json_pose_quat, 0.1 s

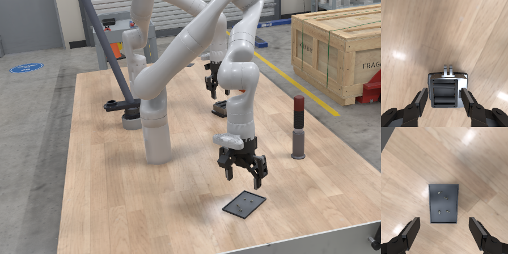R 259 -694 82, 0 0 -100, -62 78 0, 85. L 379 2 86, -1 0 -100, 93 36 -1, 62. Camera -45 -1741 753, 14 90 -41, 98 -20 -9
{"right": {"position": [0.259, -0.694, 0.082], "rotation": [0.000, -0.331, 0.944, -0.001], "gripper": 0.085}, "left": {"position": [0.379, 0.002, 0.086], "rotation": [0.003, -0.565, -0.825, 0.003], "gripper": 0.062}}

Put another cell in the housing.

{"left": {"position": [0.379, 0.001, 0.087], "gripper": 0.022}}
